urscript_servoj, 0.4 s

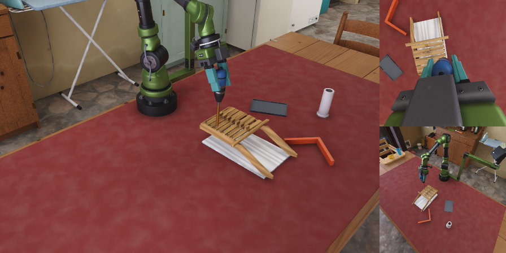R joints -26 -11 -28 118 -20 56 -17, 365 -26 255, 41 0 -91, 4 -100 2, 40. Camera 985 -755 771, -59 56 -58, 69 73 1
servoj([-0.4600, -0.1984, -0.4877, 2.0670, -0.3539, 0.9718, -0.2915])
rq_move(145)

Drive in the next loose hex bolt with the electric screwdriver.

servoj([-0.4549, -0.2182, -0.4798, 2.0891, -0.3655, 0.9676, -0.2801])
rq_move(254)
